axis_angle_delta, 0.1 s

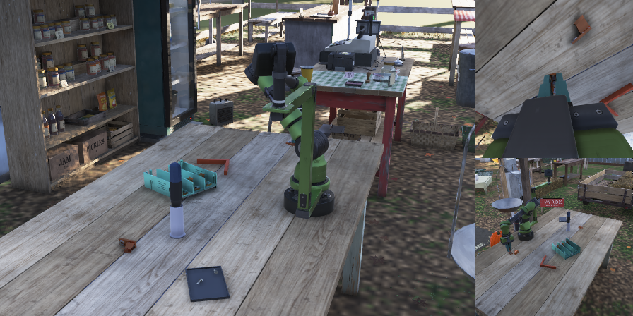R 137 -366 115, 0 0 -100, 39 92 0, 12. Camera -346 1702 771, 32 -89 -33, -94 -34 1

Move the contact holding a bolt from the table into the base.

position: 4.1 3.3 0.6; rotation: 0.94 -0.28 -0.18 0.3; gripper: 0.0
